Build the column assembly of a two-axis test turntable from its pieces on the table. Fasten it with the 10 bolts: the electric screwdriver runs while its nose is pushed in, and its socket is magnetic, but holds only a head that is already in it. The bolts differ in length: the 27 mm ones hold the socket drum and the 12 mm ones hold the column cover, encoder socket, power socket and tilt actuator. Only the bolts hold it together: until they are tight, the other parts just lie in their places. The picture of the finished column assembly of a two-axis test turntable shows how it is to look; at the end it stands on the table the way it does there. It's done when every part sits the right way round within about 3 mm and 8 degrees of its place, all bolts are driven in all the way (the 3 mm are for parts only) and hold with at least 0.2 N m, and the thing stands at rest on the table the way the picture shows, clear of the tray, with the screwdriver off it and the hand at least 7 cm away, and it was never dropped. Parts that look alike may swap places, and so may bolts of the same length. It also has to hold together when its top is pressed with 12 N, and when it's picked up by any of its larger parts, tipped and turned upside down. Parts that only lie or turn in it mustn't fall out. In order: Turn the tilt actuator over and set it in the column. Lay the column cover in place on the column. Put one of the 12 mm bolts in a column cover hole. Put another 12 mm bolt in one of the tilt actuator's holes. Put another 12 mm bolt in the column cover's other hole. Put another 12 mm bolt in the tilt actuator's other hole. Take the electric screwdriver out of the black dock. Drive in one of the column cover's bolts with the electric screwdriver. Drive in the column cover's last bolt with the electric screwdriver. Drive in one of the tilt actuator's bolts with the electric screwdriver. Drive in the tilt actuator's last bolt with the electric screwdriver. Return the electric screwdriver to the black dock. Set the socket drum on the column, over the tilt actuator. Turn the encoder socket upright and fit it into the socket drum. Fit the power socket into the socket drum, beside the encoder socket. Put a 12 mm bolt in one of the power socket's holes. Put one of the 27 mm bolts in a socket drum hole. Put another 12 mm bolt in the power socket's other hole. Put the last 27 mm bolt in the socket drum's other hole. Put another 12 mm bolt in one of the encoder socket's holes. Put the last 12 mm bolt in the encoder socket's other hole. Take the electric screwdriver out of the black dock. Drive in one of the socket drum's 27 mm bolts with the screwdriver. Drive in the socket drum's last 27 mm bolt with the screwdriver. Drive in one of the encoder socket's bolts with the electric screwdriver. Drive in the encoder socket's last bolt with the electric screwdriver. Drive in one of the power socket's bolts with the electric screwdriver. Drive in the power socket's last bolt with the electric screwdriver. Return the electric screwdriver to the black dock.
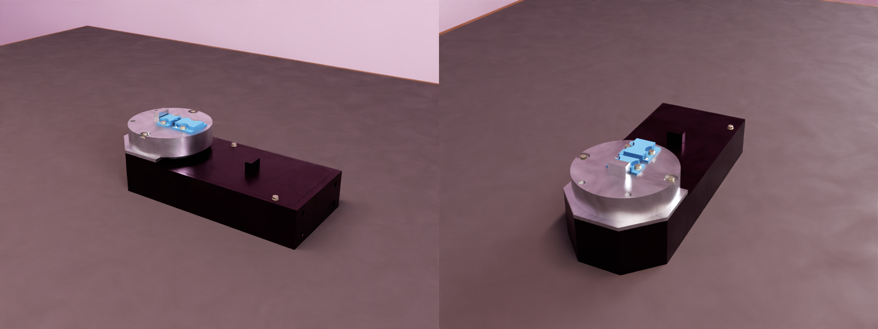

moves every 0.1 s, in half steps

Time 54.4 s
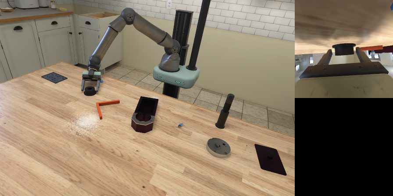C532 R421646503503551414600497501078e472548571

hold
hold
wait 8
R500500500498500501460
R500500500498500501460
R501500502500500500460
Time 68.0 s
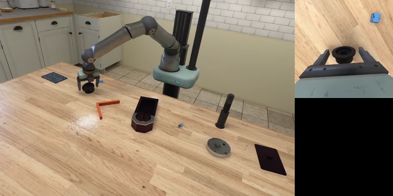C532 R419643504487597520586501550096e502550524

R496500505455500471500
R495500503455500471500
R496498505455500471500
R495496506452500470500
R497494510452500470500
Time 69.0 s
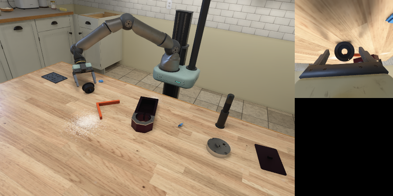C532 R415639510538571440586498551096e470554564

R494490512455502471460
R494490512460502475460
R494492512466500480460
R496494508475500486466
R498498504486500490500
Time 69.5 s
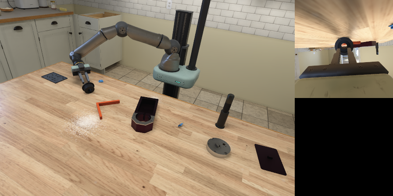C532 R413637513548541422586498551022e461569576

R500498500
hold
hold
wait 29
R503502500497500500500
R510504500494500499500
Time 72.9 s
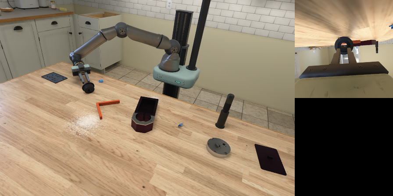C532 R414637513548539421586498552022e461571577

R522506499494500499500
R532508497492498499500
R537512496489498498500
R534516493489498498500
R526512489
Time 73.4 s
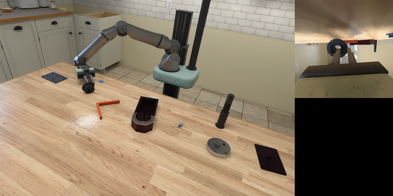C532 R422640512550531419585501553022e461568578

R518508487497500500500
R510502490
R505502494
hold
hold
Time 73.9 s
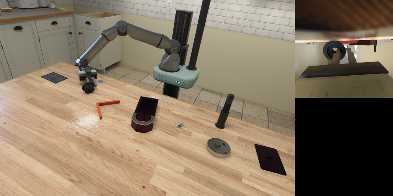C532 R425641510550530419585501553022e461568578

R500500500
hold
hold
hold
hold
hold
hold
hold
hold
R500500500500500500478
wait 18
R500496500
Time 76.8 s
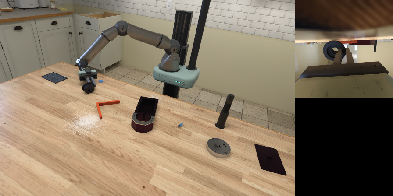C532 R425641510550530419585502553013e461568578

R500490500
R500482500
R499476498
R502468496
R508466494503498500500
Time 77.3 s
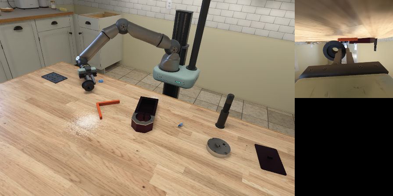C532 R425635510550530419585501553013e463564578

R518470487508496504500
R530478476510494507500
R548484461518492512500
R563490450523490515500
R571490445524490517500
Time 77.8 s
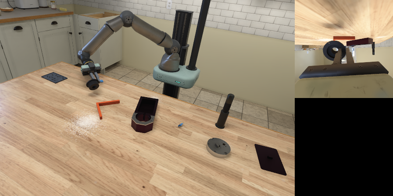C532 R434630502551543425582501557013e471550570

R571492445526490519500
R571494442527488520500
R572496439525488521500
R570500440525488521500
R568500444525488521500
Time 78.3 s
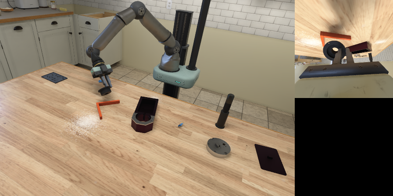C532 R454628486548568444575501566013e488535555

R567500445523488523500
R568498447523488523500
R568498447523488523500
R570496443522488524500
R569494441520488525500
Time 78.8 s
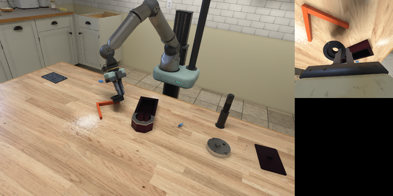C532 R476628468534589470566500575013e506529542

R565494444520488525500
R564494442520488525500
R565492439519488526500
R565492439519488526500
R561494442517490527500
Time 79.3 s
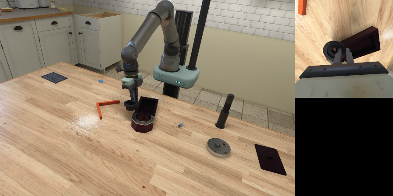C532 R495627451513599491557500582013e525530528

R552498453513490522500
R543502467510492517500
R525504480507496510500
R512504489503498505500
R502502496
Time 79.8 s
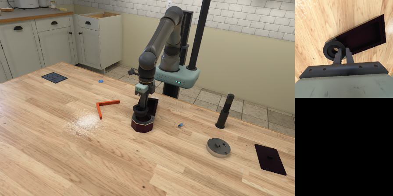C532 R505628443499600500552500585013e536535520

hold
hold
hold
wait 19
R506502498502502499500
R514504495505504497500
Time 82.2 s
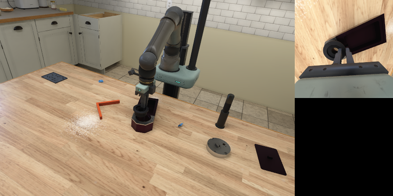C532 R506628442500600501553500585013e536535520

R519508492507506495500
R519512492507506495500
R513514494505504497500
R505514497
R502510499
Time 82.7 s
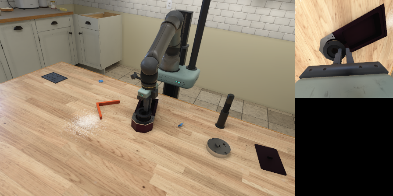C532 R509631440503600506556493583013e536539516

R500506500
R498504501
R498504501
R499502498
hold
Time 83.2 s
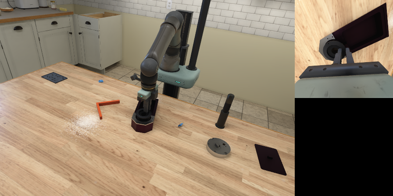C532 R509632440503600505556494583013e536540516

R499500496
hold
R499502498498500501500
R500502500495500503500
R500502500495500503500
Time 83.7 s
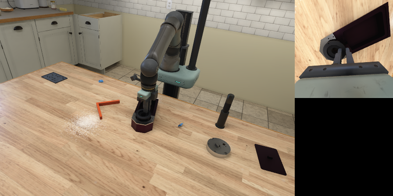C532 R509633440502600504556495583013e536540516

R500502500495500503500
R500504500495500503500
R501502502
hold
hold
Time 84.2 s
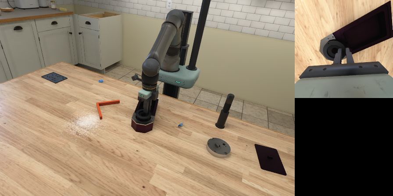C532 R509633440500600501556499583013e537538517

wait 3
R500502500
R500504500
R500506500
R500508500
R500510500
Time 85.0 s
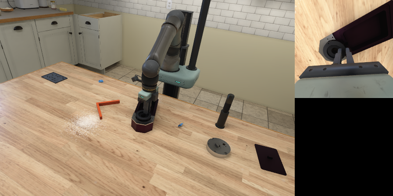C532 R509635440500600501556499583013e537539516

R500510500
R501510502
R500510500
R502508499
R502508499
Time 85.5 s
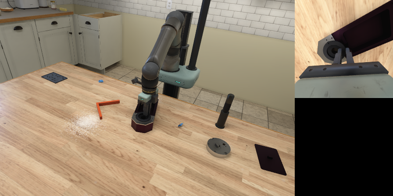C532 R509638440500600501556499583013e537540516

R500508500
R500508500
R500506500
R500504500
R500506500
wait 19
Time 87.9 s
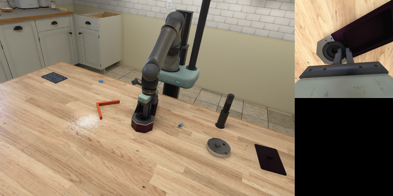C532 R509639440500600501556499583013e537540515

R500506500500500500514
R500506500500500500507
hold
hold
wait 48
R498498501
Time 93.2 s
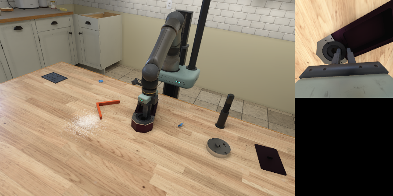C532 R509639440500600501556499583020e537540515

R498490501
R500474500
R500460497500500500505
R499458498
R498466501500500500497
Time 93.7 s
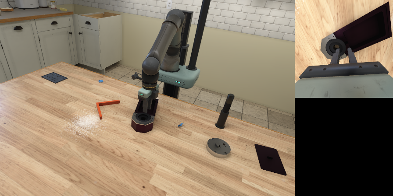C532 R509631440500600501556499583025e538538517

R500480500
hold
hold
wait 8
B500502500
B500510500
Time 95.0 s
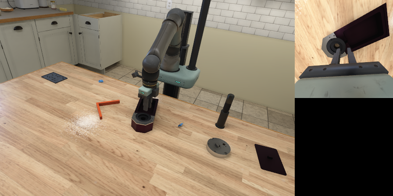C532 R510629440500600501556499583022e538537518

B501522500
B501533500
B500543499
B500551499
B500558500
